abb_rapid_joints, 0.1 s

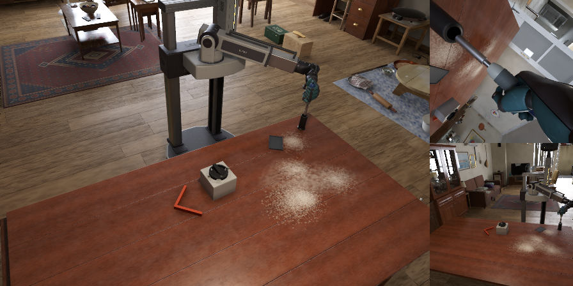R joints -49 78 137 -79 -89 8, 590 285 999, 19 -98 -11, 97 20 -16, 0, tips 34 66 102, 19 35 79, 5 29 74, -8 26 69, -19 28 65. Torso joints 678. Base. Camera 1615 -844 1919, -65 38 -66, 47 88 3
MoveAbsJ [-48.6,78.4,137.1,-79.5,-88.6,7.8], vmax, fine, tool0;
g_MoveTo 0.0;
Set_thumb [34.4,65.5,101.8];
Set_index [19.2,34.8,79.0];
Set_middle [5.3,29.1,74.2];
Set_ring [-8.3,26.0,68.9];
Set_little [-19.2,28.4,65.5];
Set_torso [678.0];
Set_base [0.0,0.0,0.0];

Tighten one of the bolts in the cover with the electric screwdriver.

MoveAbsJ [-45.1,79.4,121.8,-79.6,-88.2,6.7], vmax, fine, tool0;
Set_thumb [32.9,69.5,99.0];
Set_index [19.2,33.2,76.2];
Set_middle [5.2,28.9,74.4];
Set_ring [-9.3,26.1,68.2];
Set_little [-17.1,29.5,51.2];
Set_base [-0.1,0.0,0.0];
